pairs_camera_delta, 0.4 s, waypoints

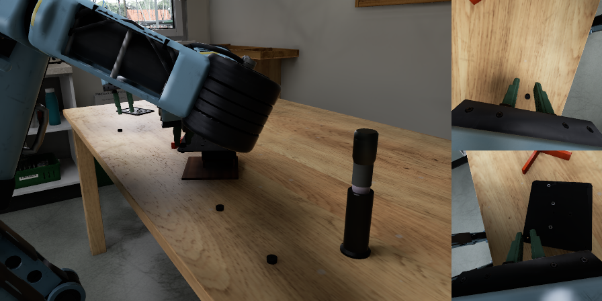R -102 -27 901, -17 62 77, 94 -13 31, 15. L -343 -139 1309, 16 97 18, -88 22 -42, 30. Base. Camera 356, -2 -95 -31

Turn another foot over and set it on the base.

R: position x=+0 y=+0 z=+0 rotation rx=+0.0 ry=+0.0 rz=+0.0 grip=-15 | L: position x=-37 y=+26 z=+49 rotation rx=+7.5 ry=-0.3 rz=+7.9 | base forward=+0 left=+0 turn_left=+0.0
